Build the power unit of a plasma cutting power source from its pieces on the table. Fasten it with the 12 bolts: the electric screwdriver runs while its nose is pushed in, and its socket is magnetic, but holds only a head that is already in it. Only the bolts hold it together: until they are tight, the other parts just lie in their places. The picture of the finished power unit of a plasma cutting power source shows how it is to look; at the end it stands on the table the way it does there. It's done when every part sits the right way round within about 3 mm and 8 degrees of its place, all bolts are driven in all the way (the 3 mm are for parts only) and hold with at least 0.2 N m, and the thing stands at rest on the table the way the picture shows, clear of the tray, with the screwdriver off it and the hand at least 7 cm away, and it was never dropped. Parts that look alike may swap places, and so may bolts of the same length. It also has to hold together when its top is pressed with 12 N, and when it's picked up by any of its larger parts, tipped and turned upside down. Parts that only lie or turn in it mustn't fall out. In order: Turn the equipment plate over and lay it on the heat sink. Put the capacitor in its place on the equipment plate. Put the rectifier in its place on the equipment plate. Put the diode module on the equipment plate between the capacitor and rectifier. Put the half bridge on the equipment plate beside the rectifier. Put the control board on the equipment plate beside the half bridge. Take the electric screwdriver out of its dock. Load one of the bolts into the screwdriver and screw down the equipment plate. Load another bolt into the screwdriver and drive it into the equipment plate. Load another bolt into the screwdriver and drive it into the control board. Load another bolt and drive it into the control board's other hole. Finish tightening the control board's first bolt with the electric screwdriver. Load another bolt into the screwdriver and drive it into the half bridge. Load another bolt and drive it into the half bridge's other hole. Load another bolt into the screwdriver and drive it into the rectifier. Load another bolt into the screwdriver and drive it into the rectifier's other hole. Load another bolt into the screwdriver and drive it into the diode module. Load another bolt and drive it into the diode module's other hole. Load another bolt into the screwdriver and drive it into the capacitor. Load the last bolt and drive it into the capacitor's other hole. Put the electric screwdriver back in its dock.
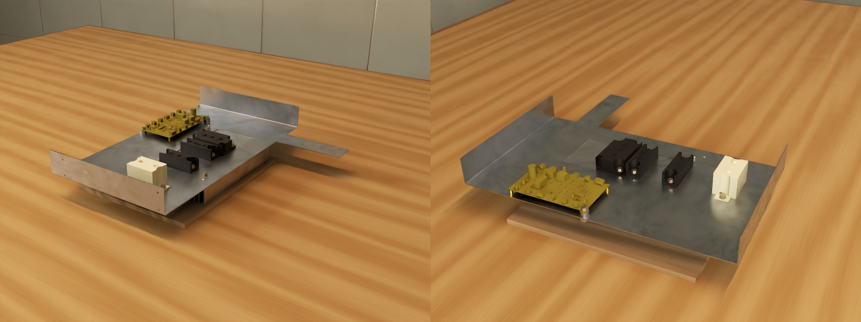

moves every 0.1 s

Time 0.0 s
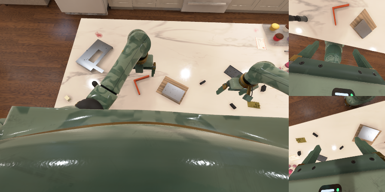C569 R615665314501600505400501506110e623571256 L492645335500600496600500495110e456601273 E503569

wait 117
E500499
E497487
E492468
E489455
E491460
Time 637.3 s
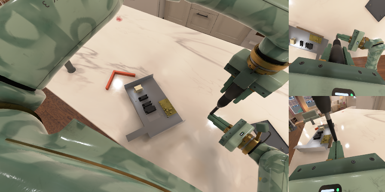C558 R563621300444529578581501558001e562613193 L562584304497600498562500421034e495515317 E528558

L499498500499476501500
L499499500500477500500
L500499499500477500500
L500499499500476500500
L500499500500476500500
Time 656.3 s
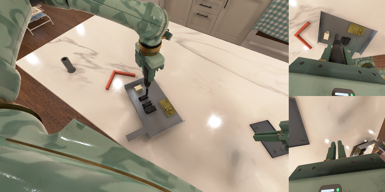C558 R609629280451585520427472438008e602595208 L502601337495600499550501414034e435526336 E528558

R521507491508456489500
R522507491508456491500e513486511
R522507490507455493500e516483508
R522507490506455495500e515483509
R522507490505455498500e511484512
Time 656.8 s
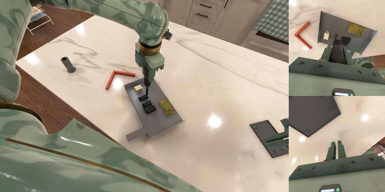C558 R620633277458591493498491400008e609587214 L502600337495600499550501413034e435526336 E528558

R522508490504454500500e509485513
R522509490503454501500e506488514
R523509490501454503500e502491516
R522509491500457505500
R519510492500462505500
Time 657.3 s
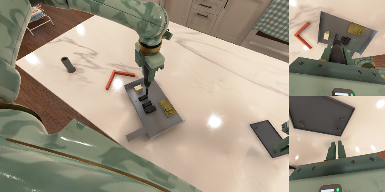C558 R630638273472589465574497433008e611582223 L502600337495600499550501414034e435526336 E528558

R513511494500470504500
R508512497500481503500
R504512499500490501500
R501508499
R500505499
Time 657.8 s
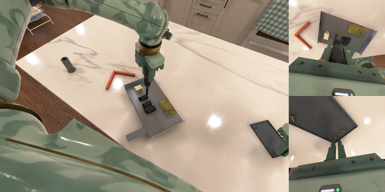C558 R634644271480588457592501460008e607583228 L502600337495600499550501414034e435526336 E528558

hold
R499500500500500500500
hold
hold
hold
hold
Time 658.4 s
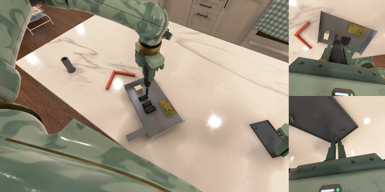C558 R634645271480588457592501460008e607583228 L502600337495600499550501414034e435526336 E528558

hold
hold
hold
hold
hold
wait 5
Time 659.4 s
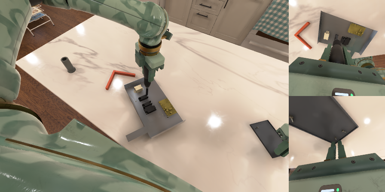C558 R634645271480588457592501460008e607583228 L502600337495600499550501414034e435526336 E528558

hold
hold
hold
hold
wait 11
L500500500
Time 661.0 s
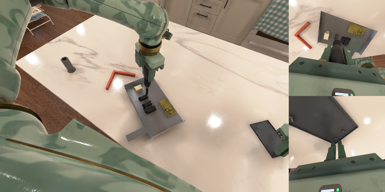C558 R634645271480588457592501460008e607583228 L502600337495600499550501414034e435526336 E528558

L500501500
L500502499
L499502499
L499502499
L500501500
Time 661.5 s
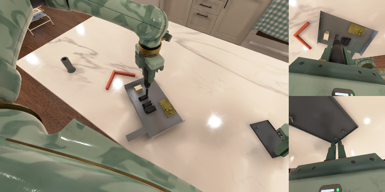C558 R634645271480588457592501460008e607583228 L502602337495600499550501414034e435527336 E528558

L500500500
L500500499
L499501499
hold
L500500500
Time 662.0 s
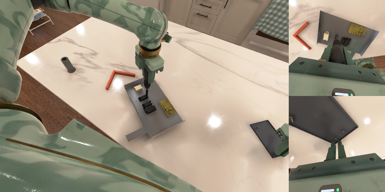C558 R634645271480588457592501460008e607583228 L502603337495600499550501413034e435528336 E528558

L500500500
L500501499
hold
L500500499
L500500500
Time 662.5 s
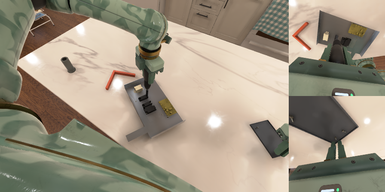C558 R634645271480588457592501460008e607583228 L502604337495600499550501413034e435528337 E528558

L500500500
hold
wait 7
Le496509500
hold
hold
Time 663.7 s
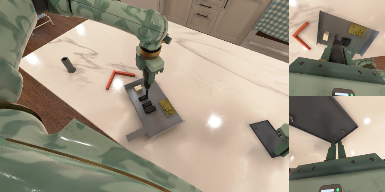C558 R634645271480588457592501460008e607583229 L502605337495600498550501414034e435531337 E528558

hold
hold
hold
hold
hold
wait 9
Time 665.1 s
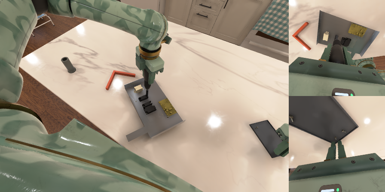C558 R634645271480588457592501460008e607583229 L502605338495600498550501414034e435531337 E528558

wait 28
L499501500
L499502500
hold
L500502499
L500503499
hold
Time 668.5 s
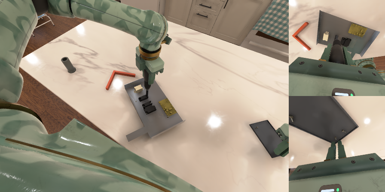C558 R634645271480588457592501460008e607583229 L502605337495600499550501414034e435531337 E528558

hold
hold
L499502500
L499503500
hold
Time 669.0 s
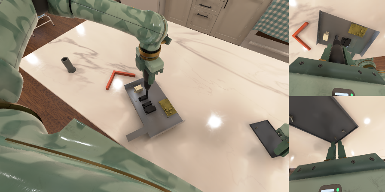C558 R634645271480588457592501460008e607583229 L502605338495600499550501413034e435532337 E528558

hold
hold
hold
hold
hold
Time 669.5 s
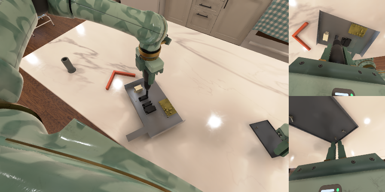C558 R634645271480588457592501460008e607583229 L502605338495600499550501414034e435532337 E528558

hold
hold
R500500500 L500502500
R500501501 L500503500
R500502501
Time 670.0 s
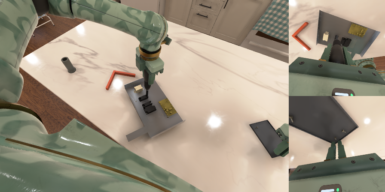C558 R634645271480588457592501460008e607583229 L502606338495600499550501414034e435532337 E528558

R499503500
R499504500
R500504500
R500503500 L499503500
R500503500
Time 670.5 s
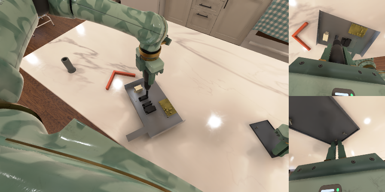C558 R634647271480588457592501460008e606583230 L502606338495600499550501414034e435532337 E528558

hold
hold
R500501500500500500491
hold
L500503500
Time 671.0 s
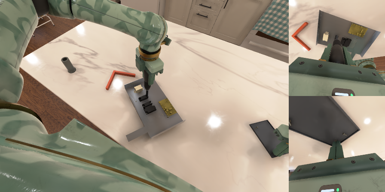C558 R634648271480588457592501460001e606583231 L502606338495600499550501414034e435532337 E528558

R500500501
R500501502
R501500504
R502500506
R502500506
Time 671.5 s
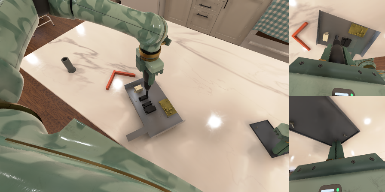C558 R635648273480588457592501460001e606582233 L502606338495600499550501414034e435532337 E528558

R501501504500500499514 L500503500
R501501503500500499507
hold
hold
hold
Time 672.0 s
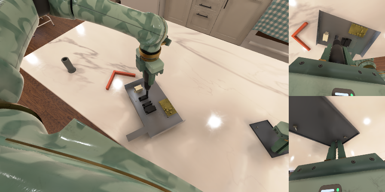C558 R635648274481588456592500460007e606581235 L503606338495600499550501414034e435532337 E528558

R500500500501500500500
R500498500
R501497500502500499500
R501497500505500498500
R500497499509500496500
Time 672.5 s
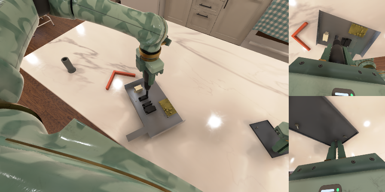C558 R635647274483591462592500460007e606582231 L503606338495600498550501414034e435532337 E528558

R500498499512500495500
R500498500514500495500
R499498500515500495500
R499498500513500495500
R500499500509500497500
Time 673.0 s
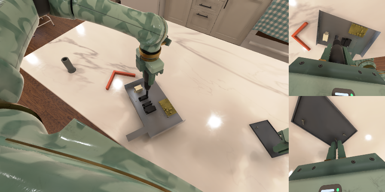C558 R635645274493599485592501460007e609588213 L503606338495600499550501414034e435532337 E528558

R500499500504500498500
hold
hold
hold
hold
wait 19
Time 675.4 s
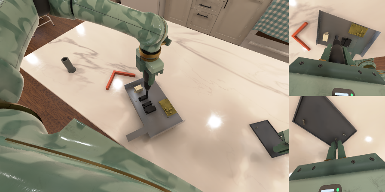C558 R635645274494599487592500460007e609588210 L503606338495600499550501414034e435532337 E528558

hold
hold
hold
hold
hold
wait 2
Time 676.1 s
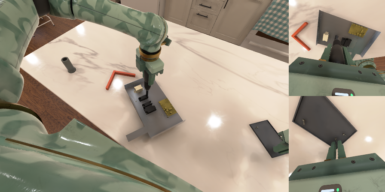C558 R635645274494599487592500460007e609588210 L503606338495600499550501414034e435532337 E528558

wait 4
L499502500
L499500500
R500500500501500500500 L499497500
L500491499
L502485498
